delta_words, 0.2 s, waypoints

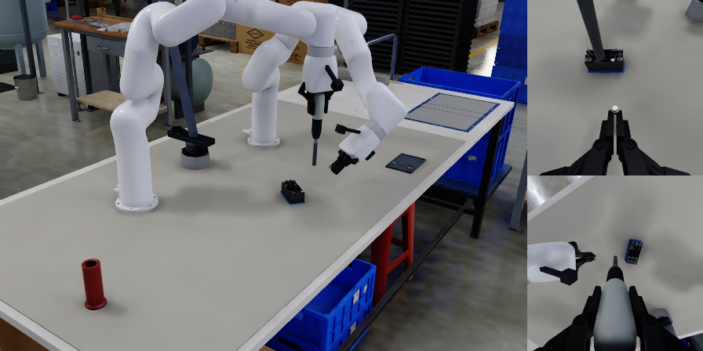R 170 498 1606, 1 100 -2, -88 0 -47, 36. L 252 714 1655, -71 65 -29, -34 5 94, 3. Camera 788, 1 41 91, 100 -2 0

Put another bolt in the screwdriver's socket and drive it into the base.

R up 1 close 36 L left 35 down 6 near 24 tipnear 1 ccw 3 tipleft 8 close 3
